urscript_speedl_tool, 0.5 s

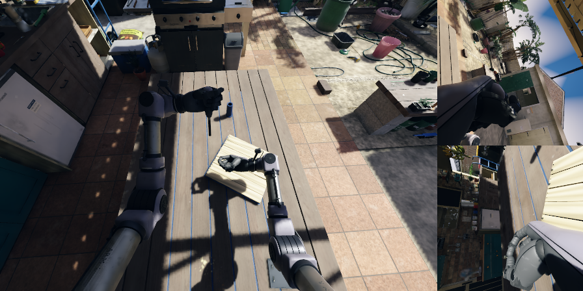R 1 660 277, -90 -20 -39, -43 59 69, 0, tips 16 41 108, 21 53 109, 5 44 66, -12 41 59, -28 39 54. L 13 351 373, 78 -31 -54, -61 -20 -77, 0, tips 35 -63 103, 21 -37 69, 5 -36 68, -11 -32 63, -26 -33 57. Base. Head 0 60. Camera 1585, 0 87 50, 100 0 0

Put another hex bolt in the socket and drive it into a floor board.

speedl(in_tool([0.000, 0.000, 0.000, 0.00, 0.00, 0.00]), a=5) # right
rq_move(255) # right
set_thumb([0.000, 0.000, 0.000]) # right
set_index([0.000, 0.000, 0.000]) # right
set_middle([0.000, 0.000, 0.000]) # right
set_ring([0.000, 0.000, 0.000]) # right
set_little([0.000, 0.000, 0.000]) # right
speedl(in_tool([0.000, 0.000, 0.000, 0.00, 0.00, 0.00]), a=5) # left
rq_move(255) # left
set_thumb([0.000, 0.000, 0.000]) # left
set_index([0.000, 0.000, 0.000]) # left
set_middle([0.000, 0.000, 0.000]) # left
set_ring([0.000, 0.000, 0.000]) # left
set_little([0.000, 0.000, -0.002]) # left
set_base([0.104, -0.063, -0.020])
set_head([0.00, 0.00])
